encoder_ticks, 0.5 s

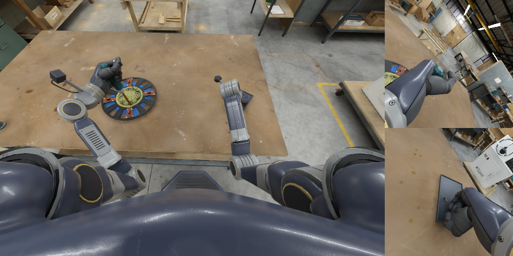R joints -8 23 -2 86 -33 -92 60, 530 -233 759, 1 0 -100, 56 -83 1, 0, tips 17 36 106, 18 58 108, 7 44 74, -10 40 66, -21 39 60. L joints 29 12 6 111 68 -65 37, 519 249 1021, 51 -86 -3, -86 -51 0, 0, tips 35 -65 102, 21 -40 66, 5 -39 66, -9 -34 62, -22 -32 59. Torso joints 510. Base. Head 0 64. Camera 95 1 1350, 44 0 -90, 0 -100 0
1955,2312,2026,3031,1675,1002,2727,0,17,36,106,18,58,108,7,44,74,-10,40,66,-21,39,60,2377,2187,2116,3313,2826,1312,2470,0,35,-65,102,21,-40,66,5,-39,66,-9,-34,62,-22,-32,59,510,0,0,2048,2049,2772

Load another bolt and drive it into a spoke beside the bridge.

1957,2312,2027,3033,1675,1000,2724,0,18,41,104,19,53,106,7,44,71,-10,40,63,-20,39,56,2377,2189,2116,3314,2821,1309,2472,0,35,-66,102,21,-47,56,5,-45,55,-10,-45,55,-23,-42,49,510,0,0,2048,2047,2772
